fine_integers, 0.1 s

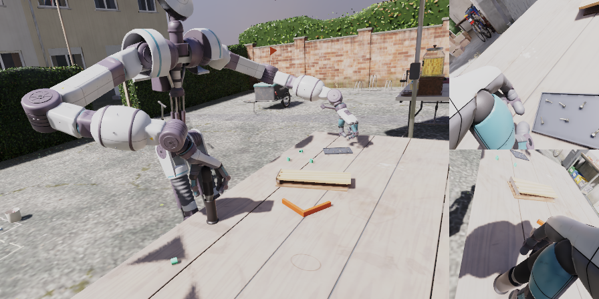R 445 -361 891, -4 -8 -100, 48 87 -9, 68, tips 22 16 153, 33 103 155, 9 105 154. L 649 618 822, 0 0 -100, -91 42 0, 4, tips 24 -40 133, 26 -76 135, 8 -54 93. Base. Camera 1133 -1066 1352, -61 73 -31, 78 61 -11
44469,-36064,89107,-7807,-30187,1357,6794,2194,1562,15341,3333,10340,15511,885,10452,15448,64948,61793,82181,-16940,26424,-1,440,2409,-4031,13324,2640,-7621,13516,844,-5401,9276,0,0,0

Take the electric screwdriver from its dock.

44466,-36084,88857,-7815,-30207,1373,5468,2143,1913,15284,3335,9986,15451,885,10102,15389,64946,61786,82164,-16940,26426,-4,398,2387,-4023,13291,2610,-7617,13516,842,-5422,9256,-3,0,1
